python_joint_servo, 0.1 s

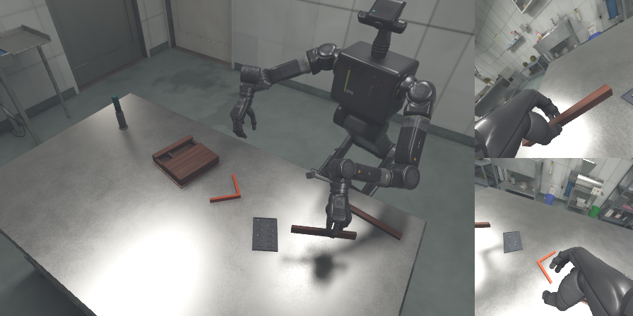R joints 68 35 -38 91 60 -92 42, 567 -179 260, -15 31 -94, 99 4 -15, 44, tips 15 18 124, 24 77 126, 6 76 125, -10 40 66, -21 39 60. L joints 46 23 -31 87 -4 -93 60, 615 287 119, 14 10 -98, -74 -65 -18, 8, tips 15 -34 124, 23 -57 126, 7 -57 125, -10 -43 56, -22 -42 51. Torso joints 277. Base. Camera 1282 555 1059, -49 -55 -68, -75 66 1
right.servo_j([1.180, 0.610, -0.665, 1.587, 1.053, -1.600, 0.736])
right.gripper.move(0.044)
right.move_thumb(0.015, 0.018, 0.124)
right.move_index(0.024, 0.077, 0.126)
right.move_middle(0.006, 0.076, 0.125)
right.move_ring(-0.010, 0.040, 0.066)
right.move_little(-0.021, 0.039, 0.060)
left.servo_j([0.800, 0.393, -0.533, 1.525, -0.061, -1.620, 1.054])
left.gripper.move(0.008)
left.move_thumb(0.015, -0.034, 0.124)
left.move_index(0.023, -0.057, 0.126)
left.move_middle(0.007, -0.057, 0.125)
left.move_ring(-0.010, -0.043, 0.056)
left.move_little(-0.022, -0.042, 0.051)
torso.move(0.277)
base.move(0.000, 0.000, 0.000)

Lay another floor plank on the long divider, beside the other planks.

right.servo_j([1.252, 0.472, -0.687, 1.363, 1.079, -1.635, 0.766])
right.move_thumb(0.015, 0.017, 0.124)
right.move_index(0.024, 0.076, 0.126)
left.servo_j([0.773, 0.403, -0.588, 1.627, -0.105, -1.562, 1.026])
left.gripper.move(0.000)
left.move_thumb(0.017, -0.053, 0.118)
left.move_index(0.022, -0.047, 0.123)
left.move_middle(0.006, -0.049, 0.121)
left.move_little(-0.021, -0.042, 0.051)
